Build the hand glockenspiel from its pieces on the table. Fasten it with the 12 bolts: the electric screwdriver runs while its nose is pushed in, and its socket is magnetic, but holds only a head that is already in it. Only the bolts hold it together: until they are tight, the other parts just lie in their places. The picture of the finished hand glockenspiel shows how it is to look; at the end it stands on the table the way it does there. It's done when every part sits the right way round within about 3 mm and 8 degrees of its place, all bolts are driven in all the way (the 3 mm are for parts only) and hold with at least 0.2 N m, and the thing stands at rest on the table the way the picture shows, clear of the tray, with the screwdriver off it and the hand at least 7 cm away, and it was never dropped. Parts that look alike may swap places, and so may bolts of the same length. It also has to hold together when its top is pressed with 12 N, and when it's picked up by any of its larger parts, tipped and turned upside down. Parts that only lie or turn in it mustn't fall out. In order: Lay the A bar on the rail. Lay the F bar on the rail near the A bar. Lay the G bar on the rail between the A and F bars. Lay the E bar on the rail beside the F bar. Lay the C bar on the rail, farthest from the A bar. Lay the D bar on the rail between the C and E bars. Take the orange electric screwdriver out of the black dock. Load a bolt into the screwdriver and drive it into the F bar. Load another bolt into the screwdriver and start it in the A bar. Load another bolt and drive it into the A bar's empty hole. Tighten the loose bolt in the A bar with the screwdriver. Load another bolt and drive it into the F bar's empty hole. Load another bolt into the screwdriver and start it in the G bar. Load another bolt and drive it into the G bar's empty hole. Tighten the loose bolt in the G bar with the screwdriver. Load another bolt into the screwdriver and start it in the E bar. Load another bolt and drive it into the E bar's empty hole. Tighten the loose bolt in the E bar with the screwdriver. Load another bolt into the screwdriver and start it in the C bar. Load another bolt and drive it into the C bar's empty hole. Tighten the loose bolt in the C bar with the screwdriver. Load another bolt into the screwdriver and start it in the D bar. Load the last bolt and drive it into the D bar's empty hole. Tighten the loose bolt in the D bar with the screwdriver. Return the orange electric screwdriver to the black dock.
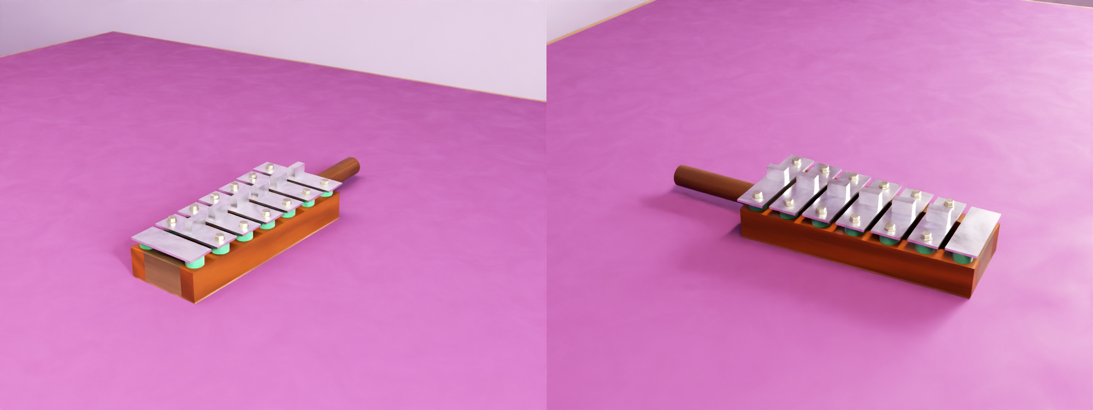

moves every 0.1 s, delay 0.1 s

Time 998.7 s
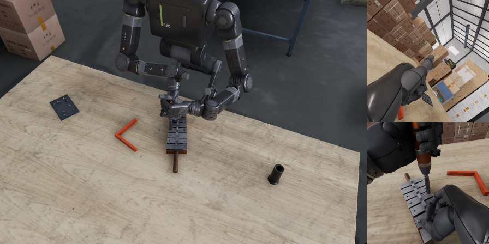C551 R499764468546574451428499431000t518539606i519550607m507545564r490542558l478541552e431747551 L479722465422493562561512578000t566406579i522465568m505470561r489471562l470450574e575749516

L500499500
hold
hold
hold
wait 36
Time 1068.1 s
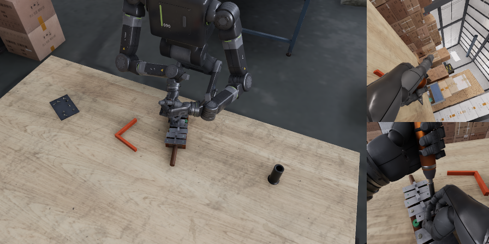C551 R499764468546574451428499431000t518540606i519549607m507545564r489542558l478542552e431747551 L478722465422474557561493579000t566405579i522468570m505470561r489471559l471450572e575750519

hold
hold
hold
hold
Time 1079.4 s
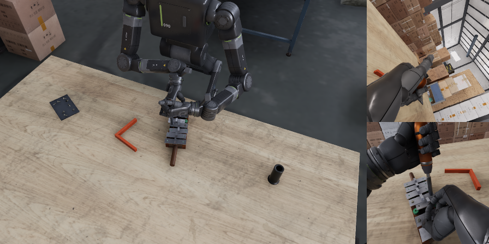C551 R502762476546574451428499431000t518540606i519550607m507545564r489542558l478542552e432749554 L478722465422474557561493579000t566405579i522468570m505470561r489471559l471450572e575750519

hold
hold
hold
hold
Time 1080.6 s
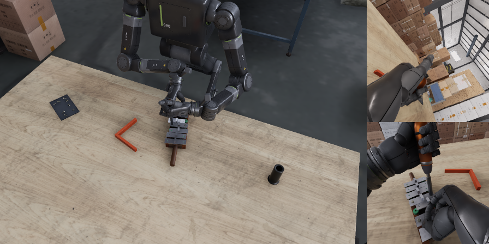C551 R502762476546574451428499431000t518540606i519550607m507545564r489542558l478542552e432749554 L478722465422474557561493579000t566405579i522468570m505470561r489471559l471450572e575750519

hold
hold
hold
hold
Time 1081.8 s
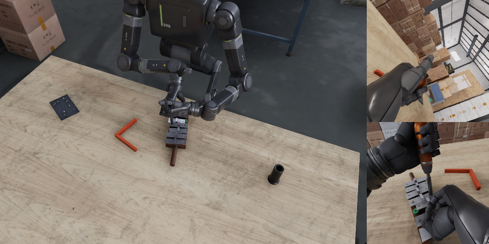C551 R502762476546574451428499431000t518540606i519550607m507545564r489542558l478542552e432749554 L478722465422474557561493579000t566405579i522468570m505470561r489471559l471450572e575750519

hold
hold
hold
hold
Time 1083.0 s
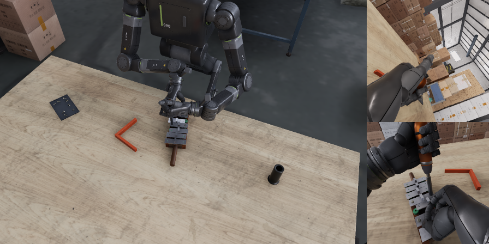C551 R502762476546574451428499431000t518540606i519550607m507545564r489542558l478542552e432749554 L478722465422474557561493579000t566405579i522468570m505470561r489471559l471450572e575750519

hold
hold
hold
hold
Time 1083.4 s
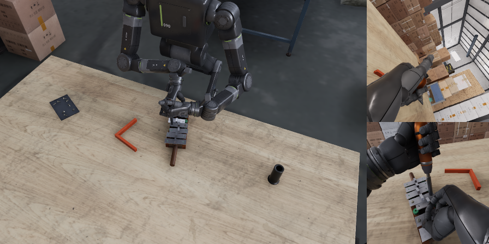C551 R502762476546574451428499431000t518540606i519550607m507545564r489542558l478542552e432749554 L478722465422474557561493579000t566405579i522468570m505470561r489471559l471450572e575750519

hold
hold
hold
hold
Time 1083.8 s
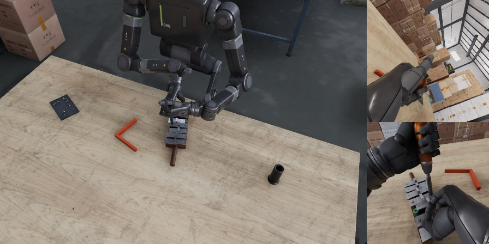C551 R502762476546574451428499431000t518540606i519550607m507545564r489542558l478542552e432749554 L478722465422474557561493579000t566405579i522468570m505470561r489471559l471450572e575750519

hold
hold
hold
hold
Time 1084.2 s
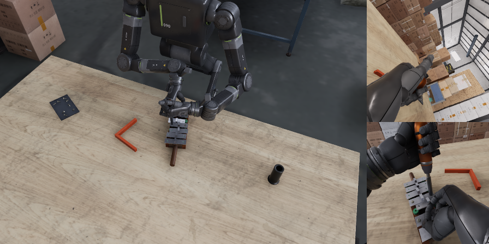C551 R502762476546574451428499431000t518540606i519550607m507545564r489542558l478542552e432749554 L478722465422474557561493579000t566405579i522468570m505470561r489471559l471450572e575750519

hold
hold
hold
hold
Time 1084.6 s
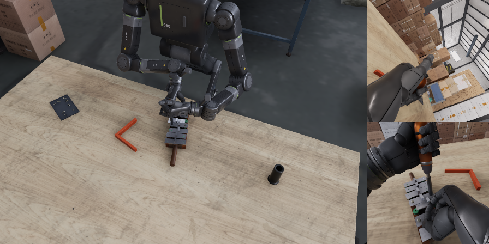C551 R502762476546574451428499431000t518540606i519550607m507545564r489542558l478542552e432749554 L478722465422474557561493579000t566405579i522468570m505470561r489471559l471450572e575750519

hold
hold
hold
hold
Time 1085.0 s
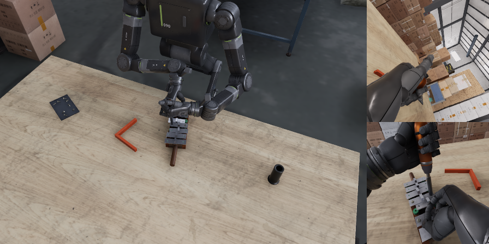C551 R502762476546574451428499431000t518540606i519550607m507545564r489542558l478542552e432749554 L478722465422474557561493579000t566405579i522468570m505470561r489471559l471450572e575750519

hold
hold
hold
hold
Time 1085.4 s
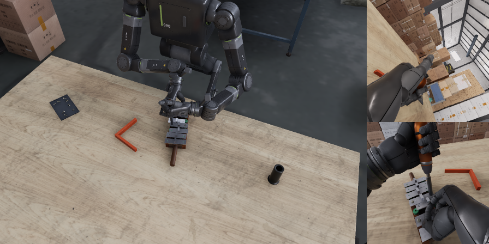C551 R502762476546574451428499431000t518540606i519550607m507545564r489542558l478542552e432749554 L478722465422474557561493579000t566405579i522468570m505470561r489471559l471450572e575750519

hold
hold
hold
hold
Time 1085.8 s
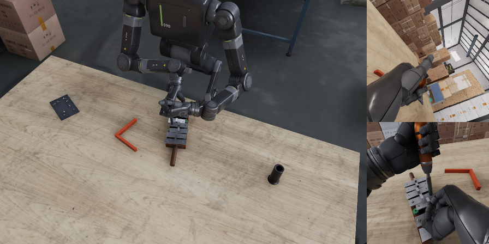C551 R502762476546574451428499431000t518540606i519550607m507545564r489542558l478542552e432749554 L478722465422474557561493579000t566405579i522468570m505470561r489471559l471450572e575750519

R499501500
R499502500
R498504500
R499504500
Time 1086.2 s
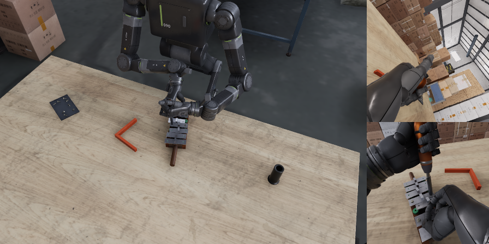C551 R502763476546574451428499431000t518540606i519550607m507545564r489542558l478542552e432749555 L478722465422474557561493579000t566405579i522468570m505470561r489471559l471450572e575750519

R499504500
R499504500
R498504500
R498504500
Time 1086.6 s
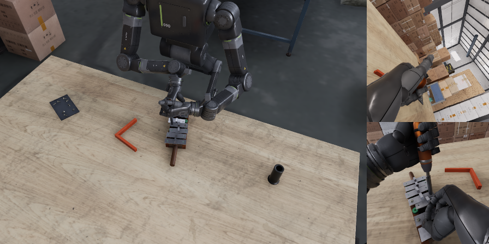C551 R502764476546573451428499431000t518540606i519550607m507545564r489542558l478542552e432749555 L478722465422475557561493579000t566405579i522468570m505470561r489471559l471450572e575750519

hold
hold
hold
hold
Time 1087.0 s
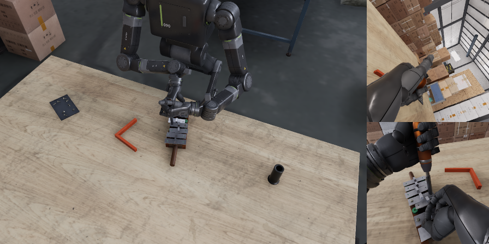C551 R502764476547573451428499431000t519540606i519550607m507545564r489542558l478542552e432749555 L478722465422475557561493579000t566405579i522468570m505470561r489471559l471450572e575750519

hold
hold
hold
hold
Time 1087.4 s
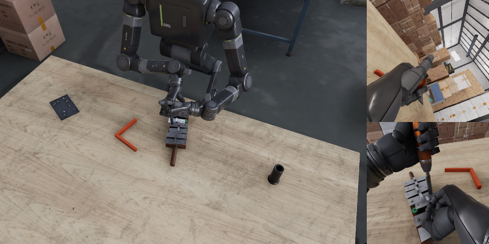C551 R502764476547573451428499431000t519540606i519550607m507545564r489542558l478542552e432749555 L478722465422475557561493579000t566405579i522468570m505470561r489471559l471450572e575750519

L500500500
L500500501499500499500
L500500503497500500500
L501500505497500500500
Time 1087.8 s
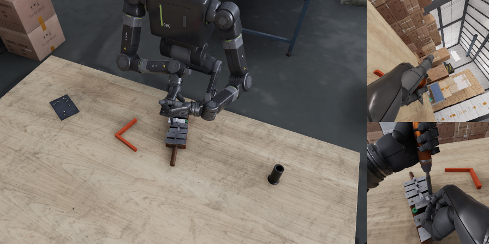C551 R502764476547573451428499431000t519540606i519550607m507545564r489542558l478542552e432749555 L478722466422475558561495579000t566405579i522468570m505470561r489471559l471450572e575750519

L501500506496500500500
L501500506496500500500
L501501506496500501500
L502501505496500501500
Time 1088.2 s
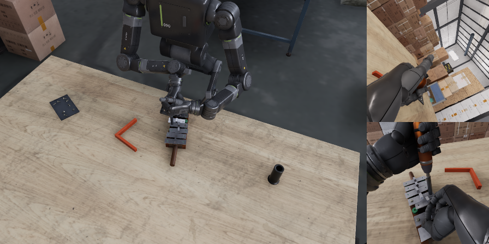C551 R502764476547573451428499431000t519540606i519550607m507545564r489542558l478542552e432749555 L479722468423477559561500579000t566405579i522468570m505470561r489471559l471450572e575751522

L502501505496500500500
L501501505496500500500
L501501505496500501500
L502500505496500501500
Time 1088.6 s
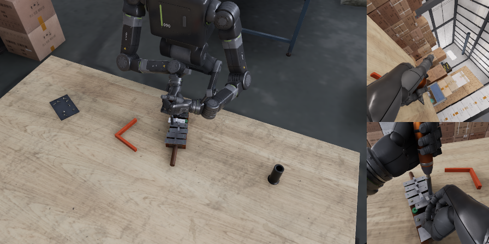C551 R502764476546573451428499431000t519540606i519550607m507545564r489542558l478542552e432749555 L480723471423479560561506579000t566405579i522468570m505470561r489471559l471450572e574752524

L501500503
L500499502498500500500
hold
L500499500
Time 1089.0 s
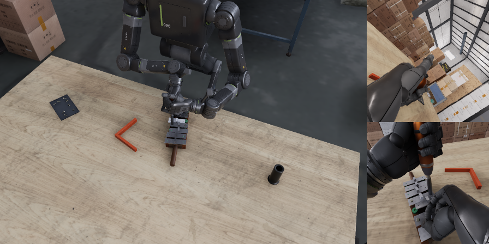C551 R502764476547573451428499431000t519540606i519550607m507545564r489542558l478542552e432749555 L481723472423480561561509579000t566405579i522468570m505470561r489471559l471450572e574752525

hold
hold
hold
hold
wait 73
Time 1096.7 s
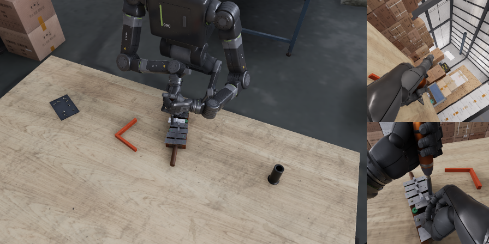C551 R502764476547573451428499431000t519540606i519550607m507545564r489542558l478542552e432749555 L481723472423480561561509579000t566405579i522468570m505470561r489471559l471450572e574752525

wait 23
L499500500
L499501500
L499503500
L499505500
L499506500
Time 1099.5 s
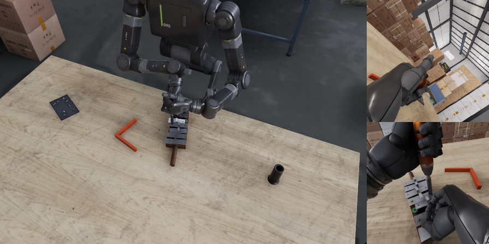C551 R502764476546573451428499431000t519540606i519550607m507545564r489542558l478542552e432749555 L481723472423480561561510579000t566405579i522468570m505470561r489471559l471450572e574752525

L499506500
hold
hold
L499504500l500501499
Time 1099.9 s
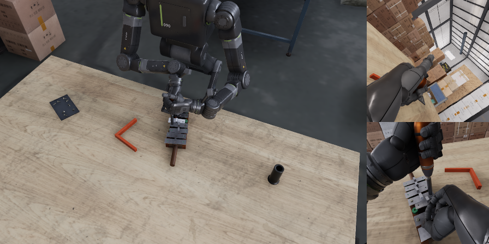C551 R502764476546573451428499431000t519540606i519550607m507545564r489542558l478542552e432749555 L481724473423481561560510579000t567405579i522468570m505470561r489471559l471450572e574752526

hold
L499505499
hold
L499505499
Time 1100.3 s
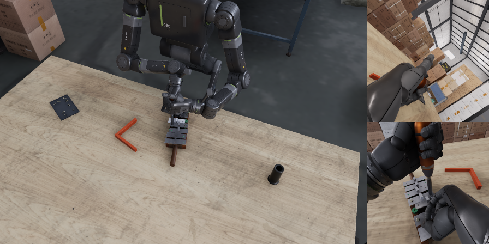C551 R502764476546573451428499431000t519540606i519550607m507545564r489542558l478542552e432749555 L480724473423481561561510579000t567405579i522468570m505470561r489471559l471450572e574752525

hold
hold
L500505499
hold
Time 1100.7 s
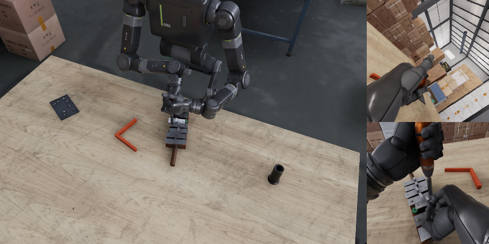C551 R502764476546573451428499431000t519540606i519550607m507545564r489542558l478542552e432749555 L480724473423482561561510579000t567405579i522468570m505470561r489471559l471450572e574752525

hold
hold
hold
hold
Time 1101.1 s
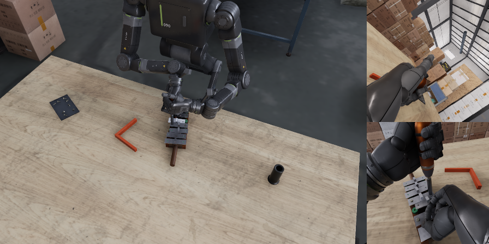C551 R502764476546573451428499431000t519540606i519550607m507545564r489542558l478542552e432749555 L480724473423482562561510579000t567405579i522468570m505470561r489471559l471450572e574752525

hold
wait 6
L499503498
L499501498
L499495499
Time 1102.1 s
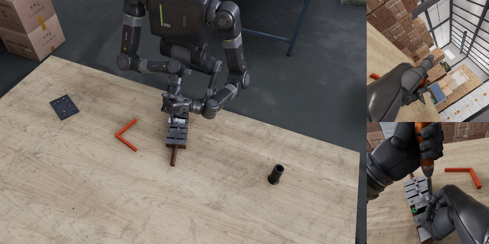C551 R502764476546573451428499431000t519540606i519550607m507545564r489542558l478542552e432749555 L480724473423482561561510579000t567405579i522468570m505470561r489471559l471450572e574752525

L500491499
L500488499
L500485499
R499504500 L500488500
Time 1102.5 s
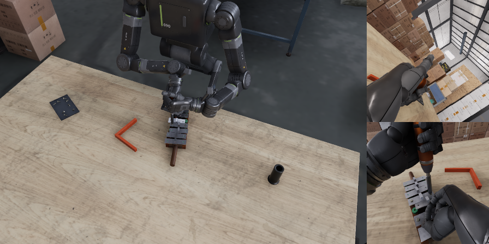C551 R502764476546574451428499431000t519540606i519550607m507545564r489542558l478542552e432749555 L481719472423481561561509579000t567405579i522468570m505470561r489471559l471450572e575752524

L499492500
L498495500
hold
hold
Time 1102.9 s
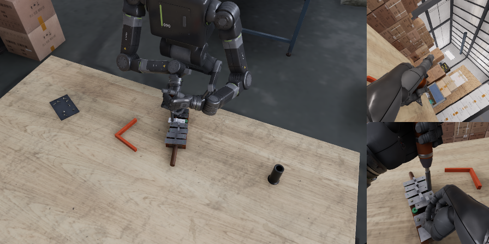C551 R502764476546573451428499431000t519540606i519550607m507545564r489542558l478542552e432749555 L481717472423481561561509579000t567405579i522468570m505470561r489471559l471450572e575751523

hold
hold
hold
hold
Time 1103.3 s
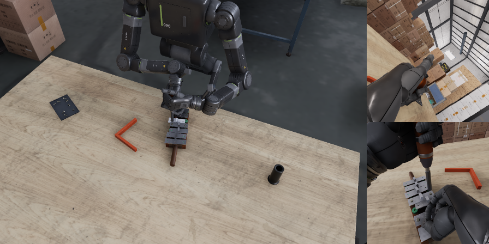C551 R502764476546573451428499431000t519540606i519550607m507545564r489542558l478542552e432749555 L481717472423481561561509579000t567405579i522468570m505470561r489471559l471450572e575751523

hold
hold
hold
hold
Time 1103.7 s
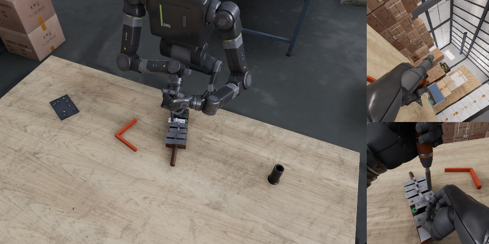C551 R502764476546573451428499431000t519540606i519550607m507545564r489542558l478542552e432749555 L481717472423481561561509579000t567405579i522468570m505470561r489471559l471450572e575751523

hold
hold
hold
hold
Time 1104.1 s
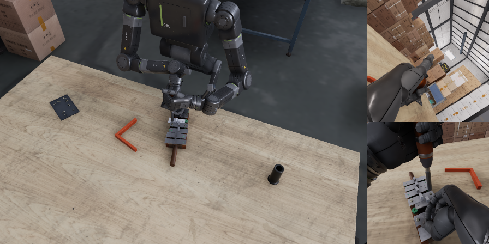C551 R502764476546573451428499431000t519540606i519550607m507545564r489542558l478542552e432749555 L481717472423481561561509579000t567405579i522468570m505470561r489471559l471450572e575751523

hold
hold
hold
hold
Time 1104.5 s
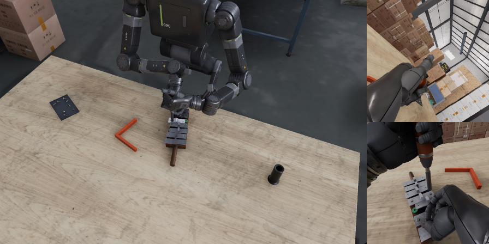C551 R502764476546573451428499431000t519540606i519550607m507545564r489542558l478542552e432749555 L481717472423481561561509579000t567405579i522468570m505470561r489471559l471450572e575751523

hold
hold
hold
hold
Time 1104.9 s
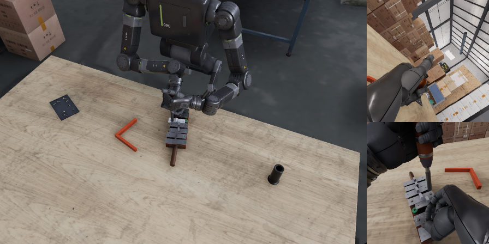C551 R502764476546573451428499431000t519540606i519550607m507545564r489542558l478542552e432749555 L481717472423481561561509579000t567405579i522468570m505470561r489471559l471450572e575751523

hold
hold
hold
hold
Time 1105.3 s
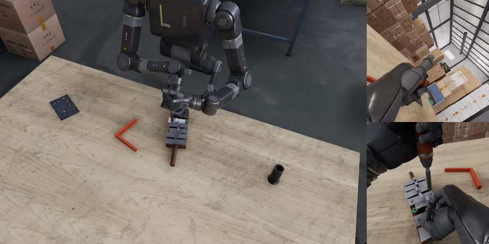C551 R502764476546573451428499431000t519540606i519550607m507545564r489542558l478542552e432749555 L481717472423481561561509579000t567405579i522468570m505470561r489471559l471450572e575751523

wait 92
L500500498501500499500
L500500496502500499500
L502499492504500499500
L503499490506500499500
L503499488507500499500
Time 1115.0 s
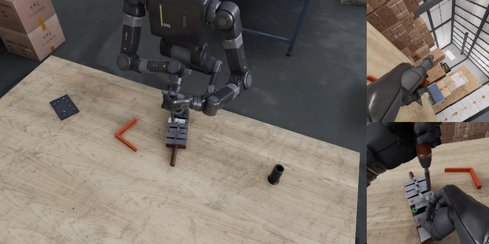C551 R502764476546573451428499431000t519540606i519550607m507545564r489542558l478542552e432749555 L481717470423478560561505579000t567405579i522468570m505470561r489471559l471450572e576751522

L503500488507500499500
L502501488507500499500
L501502489506500499500
L500503490506500499500
